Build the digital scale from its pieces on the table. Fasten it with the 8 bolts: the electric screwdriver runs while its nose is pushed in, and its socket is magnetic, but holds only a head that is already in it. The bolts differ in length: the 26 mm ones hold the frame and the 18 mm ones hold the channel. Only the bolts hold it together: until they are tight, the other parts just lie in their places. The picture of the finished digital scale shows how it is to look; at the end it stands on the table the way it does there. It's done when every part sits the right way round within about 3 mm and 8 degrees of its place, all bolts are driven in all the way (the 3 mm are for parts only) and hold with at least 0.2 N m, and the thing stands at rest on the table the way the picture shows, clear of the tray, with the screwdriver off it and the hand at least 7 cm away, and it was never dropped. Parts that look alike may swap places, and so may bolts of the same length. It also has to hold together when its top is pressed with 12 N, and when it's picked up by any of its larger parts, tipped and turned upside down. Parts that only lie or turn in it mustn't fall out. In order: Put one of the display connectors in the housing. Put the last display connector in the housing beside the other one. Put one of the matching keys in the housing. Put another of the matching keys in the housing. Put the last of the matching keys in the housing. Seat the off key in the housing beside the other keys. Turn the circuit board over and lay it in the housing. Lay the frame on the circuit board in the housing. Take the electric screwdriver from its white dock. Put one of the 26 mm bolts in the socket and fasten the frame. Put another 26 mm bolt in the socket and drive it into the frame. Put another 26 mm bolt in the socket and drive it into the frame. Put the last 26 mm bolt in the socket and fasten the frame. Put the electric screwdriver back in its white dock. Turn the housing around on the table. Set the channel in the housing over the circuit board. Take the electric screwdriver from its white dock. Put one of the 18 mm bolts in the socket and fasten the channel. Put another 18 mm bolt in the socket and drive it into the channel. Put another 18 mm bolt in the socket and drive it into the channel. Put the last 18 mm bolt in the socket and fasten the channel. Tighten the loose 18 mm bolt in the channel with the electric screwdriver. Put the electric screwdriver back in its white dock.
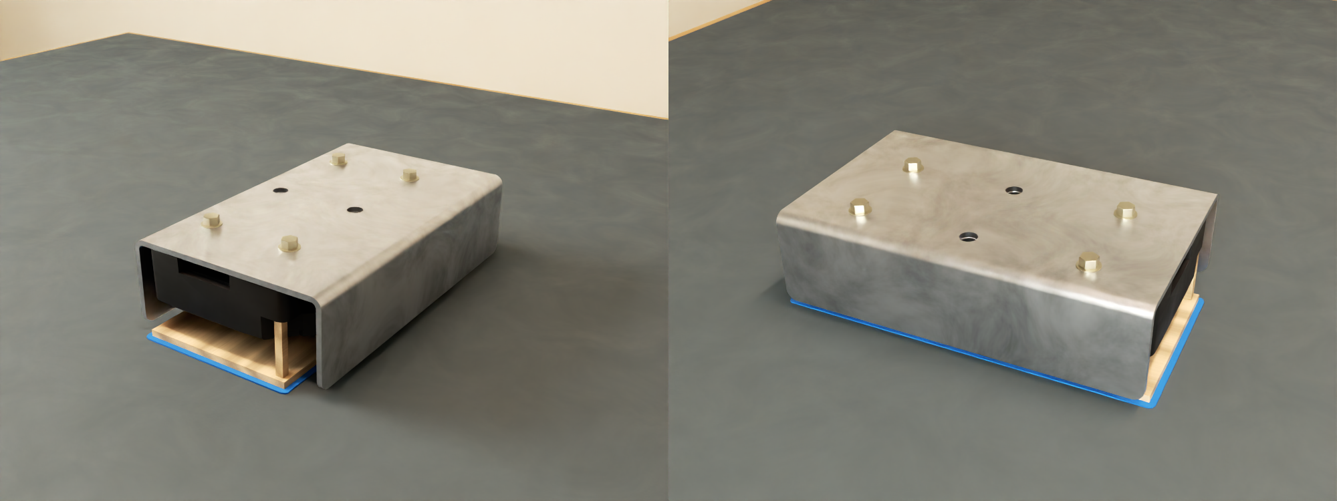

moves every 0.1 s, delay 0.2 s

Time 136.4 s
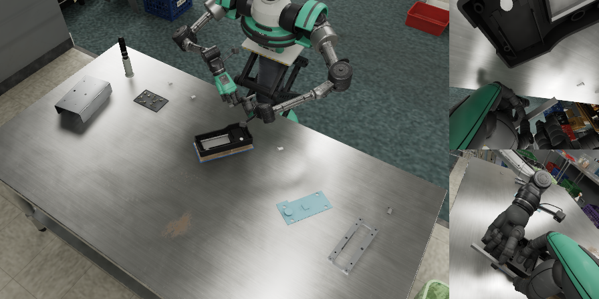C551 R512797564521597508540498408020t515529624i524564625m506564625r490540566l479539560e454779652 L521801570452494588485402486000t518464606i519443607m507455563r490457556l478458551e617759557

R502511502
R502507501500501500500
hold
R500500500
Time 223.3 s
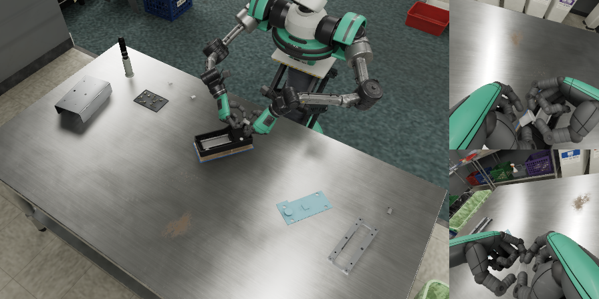C551 R522779516583555487468527409006t518532606i518562608m506543569r490541561l479540555e492777624 L524782516448562559537455581015t517474607i517431608m507456573r490460565l478460558e639760532

L509489488499500498500l501501501
L510492484498500494500
R496499502500501502500 L505502485497501489500
R488498505502504507500 L494521492494502481500l500501501
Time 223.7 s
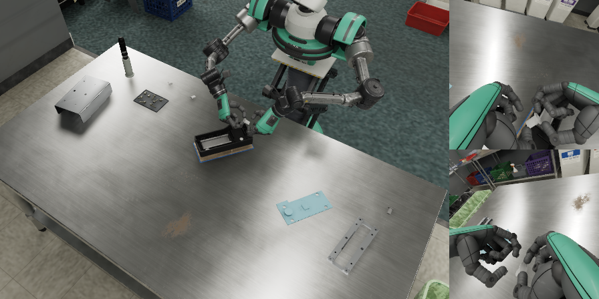C551 R522779516583555487468527409006t518532606i518563608m506543569r490541561l479540555e492777624 L527778511451565558535454582015t517475607i517431608m506457574r490460566l479460559e639757531

R480498508504507513500 L486532498493502477500
R472498511506510518500 L485527500494501482500
R470499513507512522500 L488519501495500489500
R474503515507513523500 L491516501496500491500
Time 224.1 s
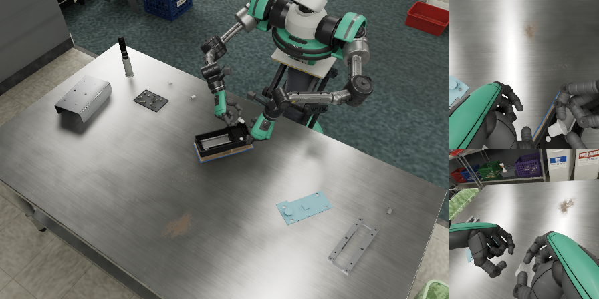C551 R513779519570569483455525414005t518533606i518562608m506543569r490541561l479540555e488773627 L524789509473580553524452584016t517475607i517431608m506456574r490460566l478461560e624754532

R478508517507514523500 L491516501497501492500
R481514517506516522500 L488515502497501493500
R484519517504517522500t500501500 L487516502497500493500
R490524518504517521500 L488515501497500493500
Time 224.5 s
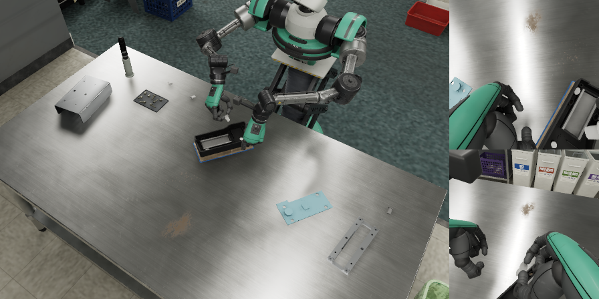C551 R501784525538590478431512429004t518534605i518562607m506543569r490541561l479540555e483769632 L520797509483585550519453586016t517475607i517431608m506456574r490460566l478461560e614753534

R495529518503517521500i500499499e500503503 L490515501498500493500
R499534518502518521500t500501500 L492513501498500494500
R502537518501519520500i500499500 L493511500498501495500
R501486493500493492500 L503494500501500502500
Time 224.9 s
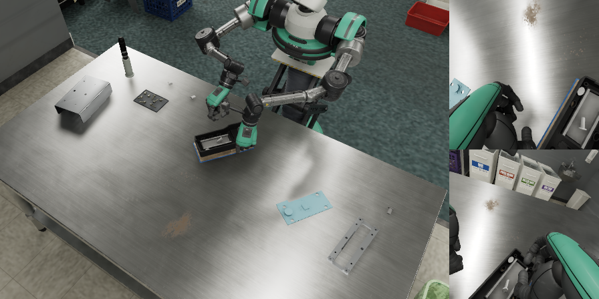C551 R496796533502597476414489450003t518535605i518561607m506543569r490541561l479540555e483771634 L516803509493588547515454588016t517475607i517431608m506456574r490460566l478461560e603753539

Ri500499500
Ri500499500
R502502500
Rt500501500i500499500
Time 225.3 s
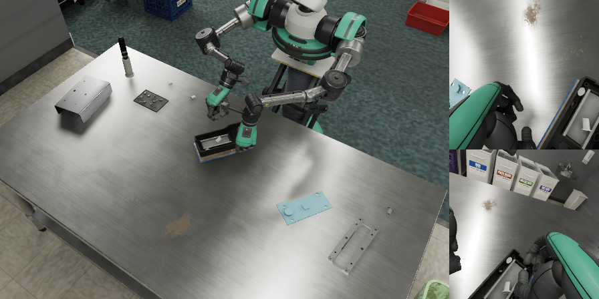C551 R497793531510597476416495445001t518535605i518560607m506543569r490541561l479540555e483770634 L516802509491587548515453587016t517475607i517431608m506456574r490460566l478461560e605753538

hold
hold
Ri500499500
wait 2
Rt500501500i500499500
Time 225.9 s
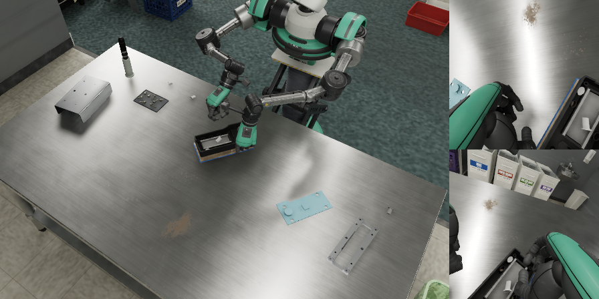C551 R497793531510597476417495445000t518537606i518558607m506543569r490541561l479540555e483770634 L516802509491587548515453587016t517475607i517431608m506456574r490460566l478461560e605753538

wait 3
Ri500499500
hold
hold
Rt499501500
hold
Rt500501500
Ri500499500
hold
hold
Rt500501500
Ri500499500
hold
hold
Ri500499499
hold
Rt500501500
Ri500499500
hold
hold
Ri500499500
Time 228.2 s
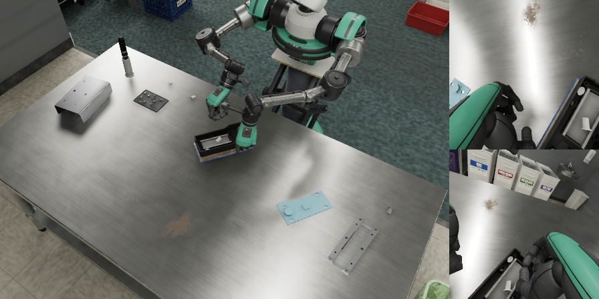C551 R497793531510597476417495445000t518540606i519555607m506543569r490541561l479540555e483770634 L516802509491587548515453587016t517475607i517431608m506456574r490460566l478461560e605753538

Rt500501500
hold
Ri500499500
hold
hold
Rt500501500
Ri500499500
hold
hold
Ri500498499
hold
Rt500501499
hold
hold
Rt500501500
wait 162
R500500501500499500500t500503499i500497499
R501506503503497499500t501508495i502492496
R501514505506494498500t501511493i502490494m500501499r500500499
R499524506510490498500t501506496i501494496m500500501r500500501l500500501
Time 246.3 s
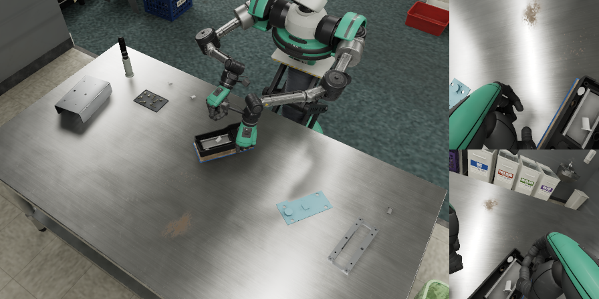C551 R497793532510597477417496444000t518542606i519553607m506543569r490541561l479540555e483770634 L516802509491587548515453587016t517475607i517431608m506456574r490460566l478461560e605753538

R498530505513487497500t500498499i499501499m500500504r500499503l500499503 L500500500
R497531500512488497500t500492501i499507501m500500506r500499505l500499504
R496529497509491498500i499508502r500499503e503501494
R498524498505495499500i499506501r500500502
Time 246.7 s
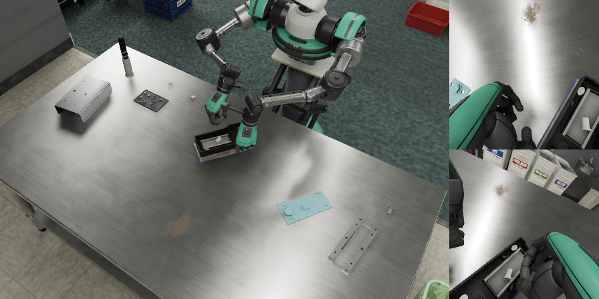C551 R497804534516599495427509432000t518541605i520553606m506543571r490541563l478540557e483772634 L516802509491587548515453587016t517475607i517431608m506456574r490460566l478461560e605753538

R500517499
R501509501t500499500
hold
hold
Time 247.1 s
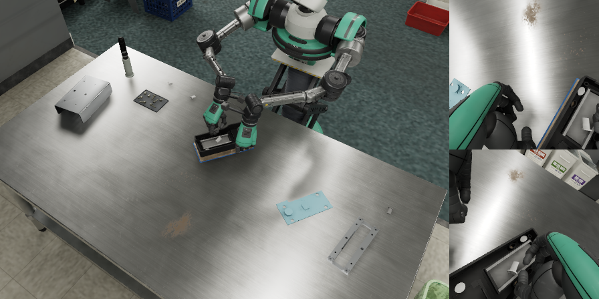C551 R496814534518598503432514428003t518534606i519560607m506544574r490540566l478539559e484773633 L516802509491587548515453587016t517475607i517431608m506456574r490460566l478461560e605753538

R500500500
hold
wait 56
R499503500499500499500
R498510501497500498500
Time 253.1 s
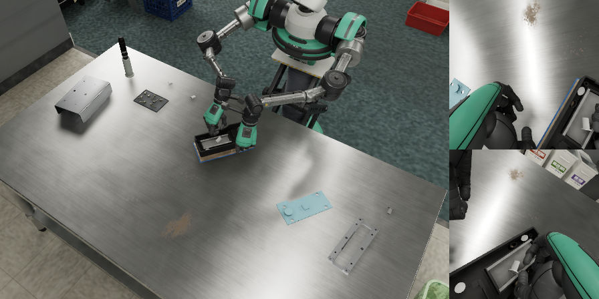C551 R496814534518598502432514428003t517534606i519560607m506544574r490540566l478539559e484774633 L516802509491587548515453587016t517475607i517431608m506456574r490460566l478461560e605753538

R497515502497501497500
R498515501497501497500
R500513501
R502511501
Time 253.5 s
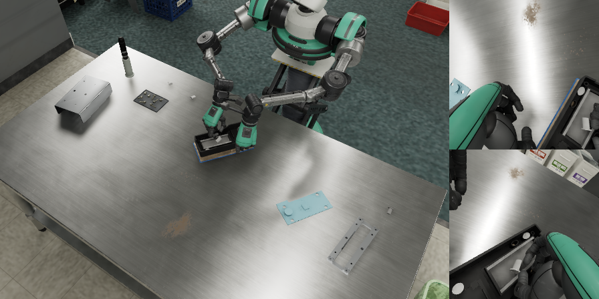C551 R495820534521598498432514428003t517534606i519560607m506544574r490540566l478539559e484776636 L516802509491587548515453587016t517475607i517431608m506456574r490460566l478461560e605753538

R502508500
hold
R500500500
hold
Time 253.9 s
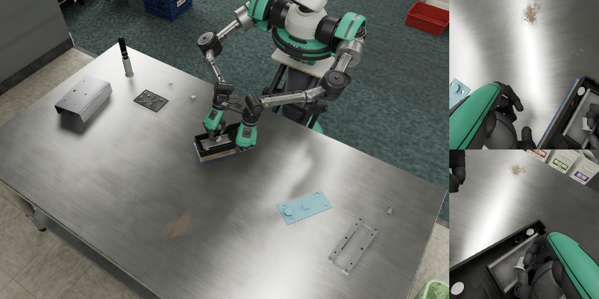C551 R496823534522598498432514428003t517534606i519560607m506544574r490540566l478539559e485778637 L516802509491587548515453587016t517475607i517431608m506456574r490460566l478461560e605753538

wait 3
R500500500
R500501500
R501502500
R502502500
R501502500
R501502500
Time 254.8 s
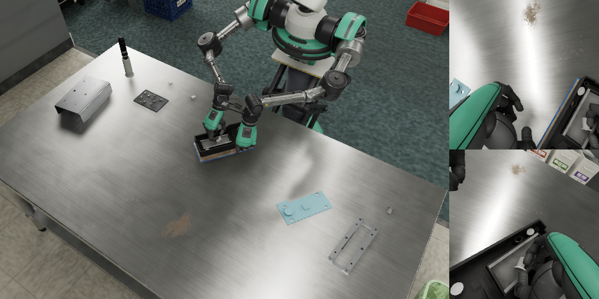C551 R496824534522598498432514428003t517534606i519560607m506544574r490540566l478539559e485778637 L516802509491587548515453587016t517475607i517431608m506456574r490460566l478461560e605753538

hold
hold
Ri499500501
hold
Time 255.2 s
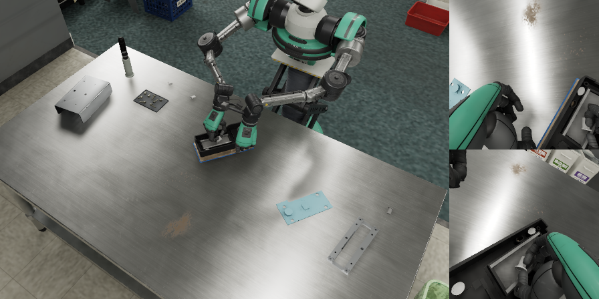C551 R496824534522598498432514428003t517534606i519560607m506544574r490540566l478539559e485778637 L516802509491587548515453587016t517475607i517431608m506456574r490460566l478461560e605753538

hold
hold
hold
hold
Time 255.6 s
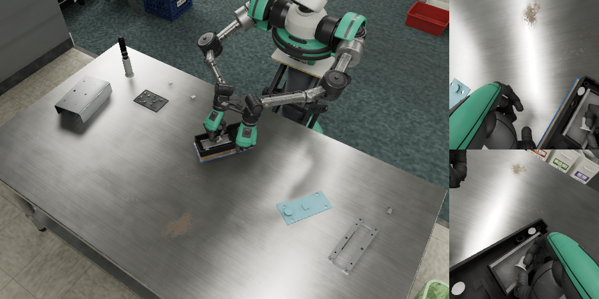C551 R496824534522598498432514428003t517534606i518560608m506544574r490540566l478539559e485778637 L516802509491587548515453587016t517475607i517431608m506456574r490460566l478461560e605753538

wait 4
Rt500505500i501495500
hold
Ri501495500
Ri500495499
